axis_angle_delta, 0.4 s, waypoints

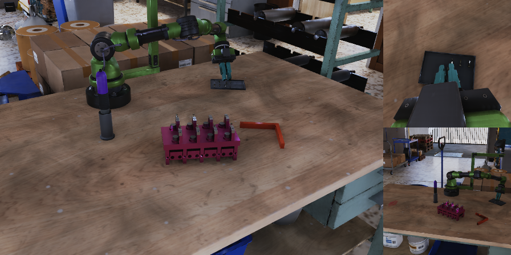R 108 493 33, 61 -21 -77, -32 -95 0, 11. Camera 1270 -463 631, -72 49 -49, 55 84 2

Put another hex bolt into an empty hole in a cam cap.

position: 0.0 0.0 -1.2; rotation: 0.01 -0.15 -0.99 2.1
